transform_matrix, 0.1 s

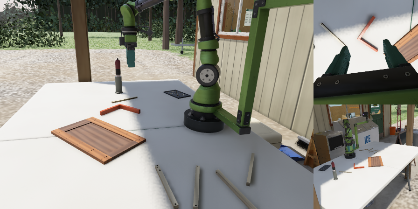R 281 -213 230, -1 0 -100, 3 100 0, 74. Camera 393 787 382, -22 -92 -33, -97 22 2
matrix: -1.000 0.027 -0.008 0.281 0.027 1.000 0.004 -0.213 0.008 0.004 -1.000 0.230; gripper: 0.074

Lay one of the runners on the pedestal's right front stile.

matrix: -0.999 0.049 -0.008 0.277 0.049 0.999 0.004 -0.241 0.008 0.003 -1.000 0.185
